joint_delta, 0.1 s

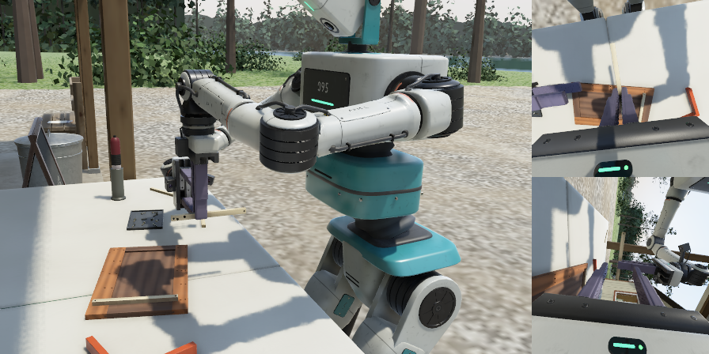R joints 34 60 -61 94 164 -60 -22, 401 -110 911, 0 100 0, 0 0 100, 56. L joints 83 12 -78 94 84 -101 -99, 421 0 917, 0 0 -100, 0 100 0, 7. Torso joints 331. Base. Camera 656 948 1257, -36 -90 -26, -93 37 2

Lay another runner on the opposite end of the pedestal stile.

R499499500503499504500478 L500500500500500500500493
